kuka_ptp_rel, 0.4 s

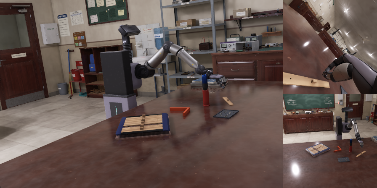R joints -3 135 92 86 -10 11 11, 103 -775 97, 2 -39 -92, 5 -92 39, 0, tips 14 33 104, 15 41 100, 5 37 58, -9 34 52. Torso joints 602. Base. Camera -1803 -1594 526, 76 62 -20, 61 -79 -11

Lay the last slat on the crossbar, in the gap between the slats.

PTP_REL {A1 11.97, A2 -5.30, A3 0.26, A4 -13.17, A5 -12.07, A6 -17.84, A7 -12.24}
GRIP(8.2)
SET_thumb({thumb_x -2.2, thumb_y -20.3, thumb_z 8.0})
SET_index({index_x -4.6, index_y 25.0, index_z 14.4})
SET_middle({middle_x 0.1, middle_y -0.1, middle_z 5.1})
SET_ring({ring_x 0.0, ring_y 0.0, ring_z 4.5})
